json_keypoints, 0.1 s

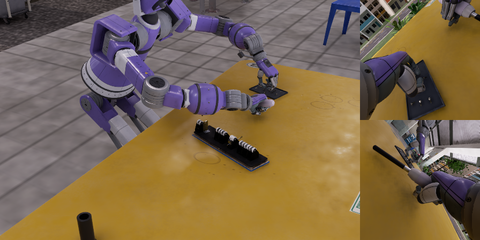R 640 40 15, 39 38 -84, 1 91 41, 0, tips 35 64 102, 20 38 67, 6 37 67, -9 34 61. L 549 266 16, 0 -1 -100, -96 28 0, 2, tips 18 -34 107, 18 -60 108, 7 -43 74, -10 -40 66. Base. Camera 1275 -1522 905, -49 73 -48, 84 54 -3
{"right": {"points": [593.9, -4.7, 115.9, 640.2, 31.3, 10.7, 640.4, 49.5, 18.9], "thumb": [34.9, 63.7, 102.4], "index": [20.3, 37.9, 67.3], "middle": [5.6, 37.2, 67.0], "ring": [-9.4, 34.2, 60.9]}, "left": {"points": [549.4, 267.2, 135.8, 538.6, 269.5, 15.8, 560.2, 263.3, 15.8], "thumb": [17.6, -34.2, 106.6], "index": [18.2, -60.0, 107.8], "middle": [6.7, -43.3, 74.3], "ring": [-9.9, -39.9, 66.3]}, "base": [0.0, 0.0, 0.000]}

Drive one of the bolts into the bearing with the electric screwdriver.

{"right": {"points": [594.0, -4.8, 116.8, 640.0, 31.0, 11.5, 640.2, 49.3, 19.7], "thumb": [34.3, 65.2, 101.4], "index": [20.9, 46.9, 57.3], "middle": [5.2, 46.1, 58.9], "ring": [-10.8, 43.4, 53.1]}, "left": {"points": [545.7, 258.7, 125.8, 534.6, 261.4, 5.8, 556.9, 254.2, 5.8], "thumb": [17.6, -33.3, 106.6], "index": [18.2, -60.2, 107.8], "middle": [6.6, -43.4, 73.9], "ring": [-9.9, -39.9, 66.4]}, "base": [0.0, -0.2, 0.000]}
